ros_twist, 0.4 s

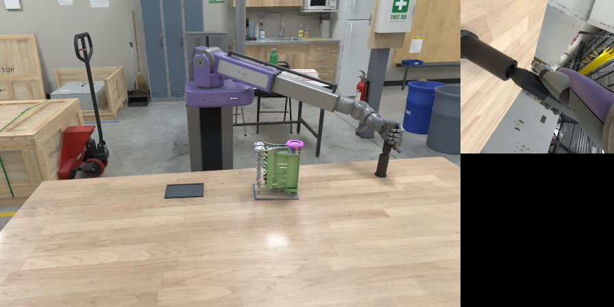R 627 675 155, 90 -30 -30, 29 95 -8, 0, tips 65 96 79, 21 43 88, 5 34 80, -11 31 76, -28 39 72. Base. Camera 1700 -73 659, -90 10 -42, 11 99 -1

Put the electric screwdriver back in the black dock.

twist: {linear: {x: 0.007, y: 0.002, z: 0.000}, angular: {x: 0.00, y: 0.00, z: 0.00}}
gripper: {position: 0.000}
thumb: {thumb_x: 0.000, thumb_y: 0.000, thumb_z: 0.000}
index: {index_x: 0.000, index_y: 0.000, index_z: 0.000}
middle: {middle_x: 0.000, middle_y: 0.000, middle_z: 0.000}
ring: {ring_x: 0.000, ring_y: 0.000, ring_z: 0.000}
little: {little_x: 0.000, little_y: 0.000, little_z: 0.000}
cmd_vel: {linear: {x: 0.000, y: 0.000}, angular: {z: 0.000}}
